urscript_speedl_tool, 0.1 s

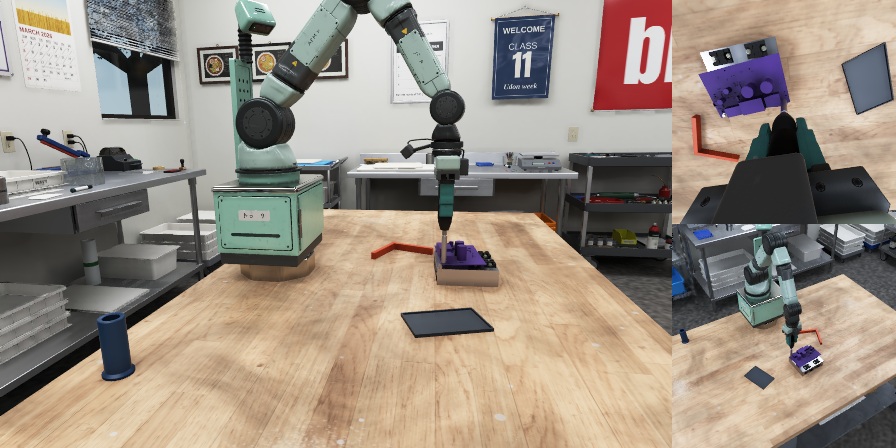R 244 193 989, 1 100 0, -16 0 -99, 33. Camera 372, 0 22 98, 100 2 0

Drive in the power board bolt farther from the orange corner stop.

speedl(in_tool([0.000, 0.000, -0.015, 0.00, 0.00, 0.00]), a=5)
rq_move(255)
